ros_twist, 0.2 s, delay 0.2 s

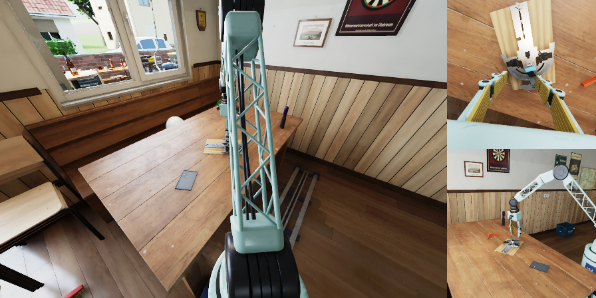R 494 -665 891, -14 -1 -99, 18 -98 -2, 84. Base. Head -56 37. Camera 29 138 1456, 45 -67 -60, -83 -56 0

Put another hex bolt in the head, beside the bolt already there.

twist: {linear: {x: -0.029, y: 0.003, z: 0.003}, angular: {x: 0.41, y: -0.30, z: -1.18}}
gripper: {position: 0.060}
cmd_vel: {linear: {x: 0.000, y: 0.000}, angular: {z: 0.00}}
head: {pan: 0.00, tilt: 0.00}
